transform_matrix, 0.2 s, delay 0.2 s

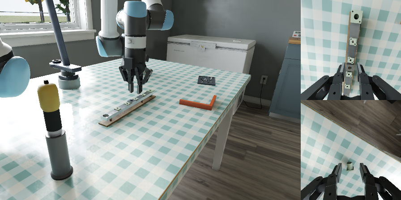R 436 -785 87, 0 0 -100, -87 -50 0, 45. L 399 7 83, 1 -1 -100, 99 15 1, 27. Camera 843 -585 342, -49 78 -39, 84 54 3
right matrix: 0.497 -0.868 0.002 0.436 -0.868 -0.497 0.002 -0.785 0.000 -0.003 -1.000 0.087; gripper: 0.045
left matrix: -0.148 0.989 0.010 0.399 0.989 0.148 -0.010 0.007 -0.012 0.008 -1.000 0.083; gripper: 0.027

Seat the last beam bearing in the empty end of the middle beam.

right matrix: 0.512 -0.859 -0.007 0.435 -0.858 -0.513 0.019 -0.782 -0.020 -0.004 -1.000 0.084; gripper: 0.038
left matrix: -0.148 0.989 0.011 0.399 0.989 0.148 -0.011 0.007 -0.012 0.009 -1.000 0.083
